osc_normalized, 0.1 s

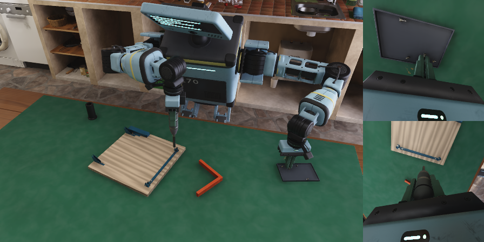R 514 -9 254, 0 -3 -100, -97 -26 0, 35. L 390 453 15, 0 0 -100, 27 -96 0, 2. Base. Camera 1317 261 889, -76 -23 -60, -27 96 -1

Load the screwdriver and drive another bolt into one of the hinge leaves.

[0.000, 0.000, 0.000, 0.000, 0.000, 0.000, 0.54, 0.000, 0.000, 0.000, 0.000, 0.000, 0.000, 0.99, 0.000, 0.000, 0.000]
